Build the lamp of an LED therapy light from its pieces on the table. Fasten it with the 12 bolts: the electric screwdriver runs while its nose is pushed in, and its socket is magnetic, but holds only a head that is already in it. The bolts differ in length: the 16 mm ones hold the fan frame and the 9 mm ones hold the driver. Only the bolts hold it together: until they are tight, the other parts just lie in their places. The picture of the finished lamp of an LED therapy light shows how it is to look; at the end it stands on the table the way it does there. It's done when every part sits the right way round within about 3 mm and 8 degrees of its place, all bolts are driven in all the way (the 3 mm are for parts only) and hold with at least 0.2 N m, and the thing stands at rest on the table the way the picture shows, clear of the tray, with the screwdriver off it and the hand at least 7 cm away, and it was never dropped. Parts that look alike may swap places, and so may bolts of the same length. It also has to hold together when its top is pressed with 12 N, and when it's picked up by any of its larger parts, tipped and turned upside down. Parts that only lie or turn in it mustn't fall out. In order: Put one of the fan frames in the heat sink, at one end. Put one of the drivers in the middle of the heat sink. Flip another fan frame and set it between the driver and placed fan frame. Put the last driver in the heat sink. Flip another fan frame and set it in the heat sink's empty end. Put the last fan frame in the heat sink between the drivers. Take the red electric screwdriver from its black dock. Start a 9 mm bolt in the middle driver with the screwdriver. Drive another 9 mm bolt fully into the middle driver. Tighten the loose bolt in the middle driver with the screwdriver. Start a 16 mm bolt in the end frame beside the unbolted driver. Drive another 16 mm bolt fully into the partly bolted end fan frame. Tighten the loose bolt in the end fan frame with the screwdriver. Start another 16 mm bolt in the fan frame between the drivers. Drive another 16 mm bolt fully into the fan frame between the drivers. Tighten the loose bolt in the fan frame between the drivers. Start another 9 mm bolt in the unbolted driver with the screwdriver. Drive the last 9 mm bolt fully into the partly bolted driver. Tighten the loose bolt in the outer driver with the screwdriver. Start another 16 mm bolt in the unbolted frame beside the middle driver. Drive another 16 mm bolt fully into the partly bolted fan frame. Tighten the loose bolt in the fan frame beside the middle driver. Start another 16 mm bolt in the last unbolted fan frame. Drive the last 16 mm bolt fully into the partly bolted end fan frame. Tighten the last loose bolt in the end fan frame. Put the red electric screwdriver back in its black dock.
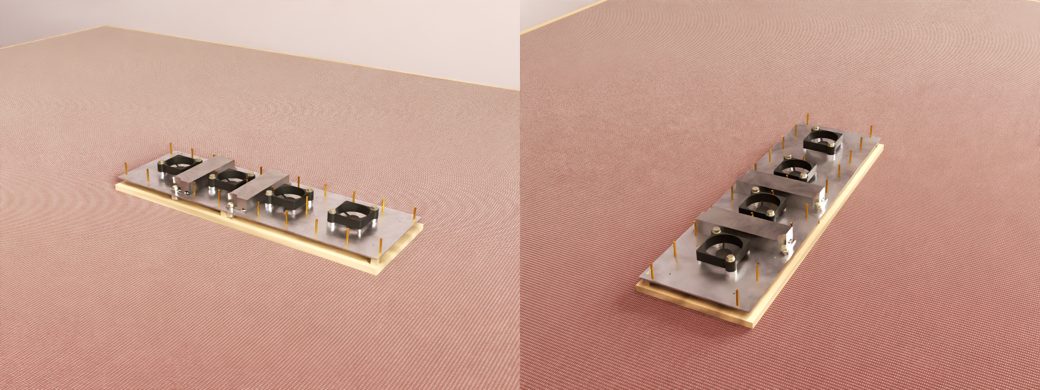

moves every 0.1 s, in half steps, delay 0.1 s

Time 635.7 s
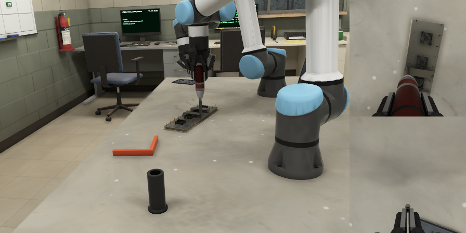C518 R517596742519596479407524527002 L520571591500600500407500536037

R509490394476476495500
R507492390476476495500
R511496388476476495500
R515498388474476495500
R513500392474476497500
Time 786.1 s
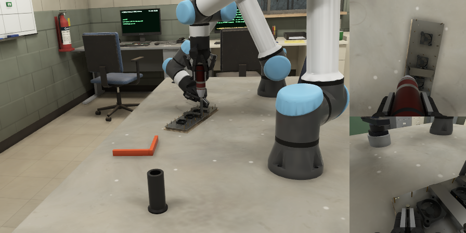C518 R529609629555550433422500437002 L521571591500600500407500536037

hold
hold
hold
hold
hold
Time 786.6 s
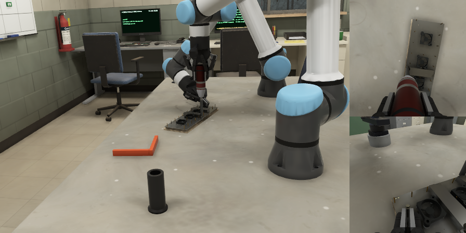C518 R529609629555550433422500437002 L521571591500600500407500536037

hold
hold
hold
hold
hold
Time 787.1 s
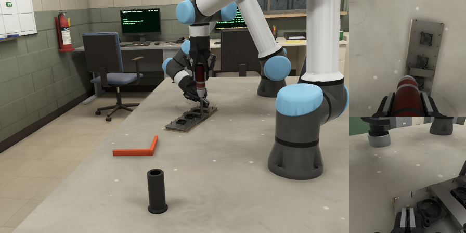C518 R529609629555550433422500437002 L521571591500600500407500536037

hold
hold
hold
hold
hold
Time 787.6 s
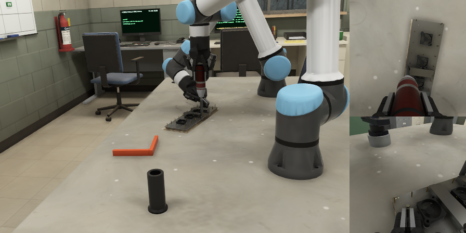C518 R529609629555550433422500437002 L521571591500600500407500536037

hold
hold
hold
hold
hold
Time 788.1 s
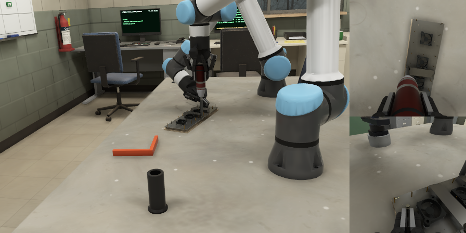C518 R529609629555550433422500437002 L521571591500600500407500536037

hold
hold
hold
hold
hold
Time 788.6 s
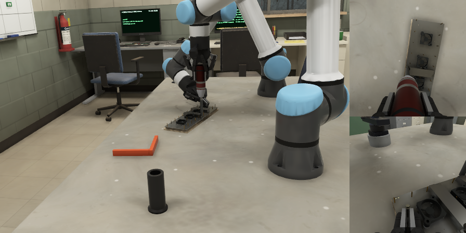C518 R529609629555550433422500437002 L521571591500600500407500536037

hold
hold
hold
hold
hold
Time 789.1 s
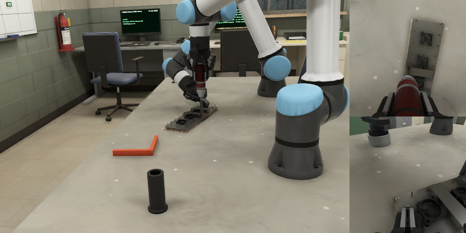C518 R529609629555550433422500437002 L521571591500600500407500536037

hold
hold
hold
hold
hold
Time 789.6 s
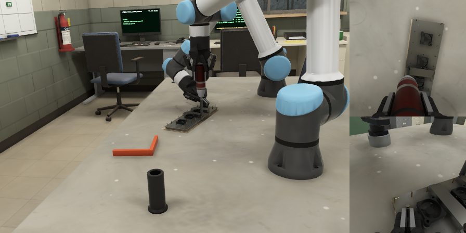C518 R529609629555550433422500437002 L521571591500600500407500536037

hold
hold
hold
hold
hold
